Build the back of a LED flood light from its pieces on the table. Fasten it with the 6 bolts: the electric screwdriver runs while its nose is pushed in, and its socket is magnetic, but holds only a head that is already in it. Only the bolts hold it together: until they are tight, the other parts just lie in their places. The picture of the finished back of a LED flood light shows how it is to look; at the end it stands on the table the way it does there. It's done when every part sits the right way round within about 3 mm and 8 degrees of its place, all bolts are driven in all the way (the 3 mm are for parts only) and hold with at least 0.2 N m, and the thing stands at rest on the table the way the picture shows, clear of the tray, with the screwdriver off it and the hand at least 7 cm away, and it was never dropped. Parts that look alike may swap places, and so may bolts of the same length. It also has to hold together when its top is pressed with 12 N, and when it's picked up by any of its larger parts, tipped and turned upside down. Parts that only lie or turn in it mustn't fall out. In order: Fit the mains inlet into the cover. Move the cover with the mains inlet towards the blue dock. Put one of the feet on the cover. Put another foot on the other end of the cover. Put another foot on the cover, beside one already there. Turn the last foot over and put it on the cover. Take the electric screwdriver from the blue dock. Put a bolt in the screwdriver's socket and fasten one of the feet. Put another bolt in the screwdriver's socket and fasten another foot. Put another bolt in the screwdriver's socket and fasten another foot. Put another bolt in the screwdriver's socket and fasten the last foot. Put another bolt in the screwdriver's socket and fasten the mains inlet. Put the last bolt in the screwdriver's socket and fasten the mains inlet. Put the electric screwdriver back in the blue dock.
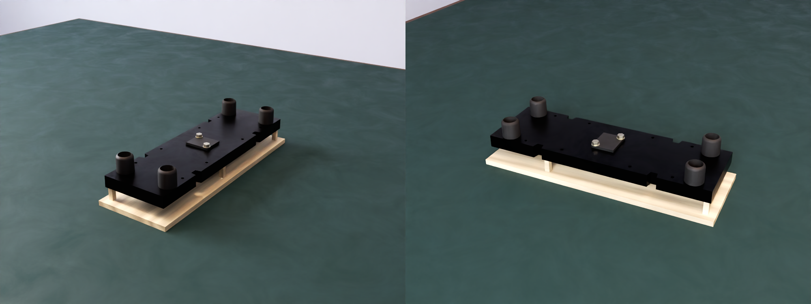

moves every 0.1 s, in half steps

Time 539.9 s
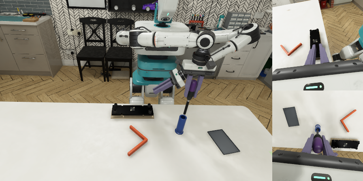C535 R568614406499600501400499507031e505562443 L533640447421561494495503600014e646556460

R500522504
R498534504
R498542504
R500550504
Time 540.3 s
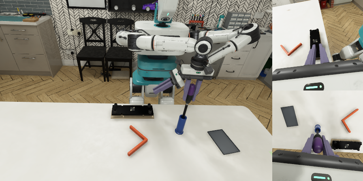C535 R568620407499600501400499507031e502565441 L533640447421561494495503600014e646556460

R500556502
R500558500
R500558500
R500552500
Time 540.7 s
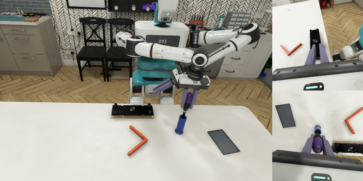C535 R568634407499600501400499507031e501572440 L533640447421561494495503600014e646556460

R498546500
R498536500
R498528500
R500514500
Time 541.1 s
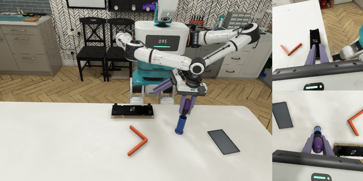C535 R568642407499600501400499507031e500576439 L533640447421561494495503600014e645556460

hold
hold
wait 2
R500500500
R500504500
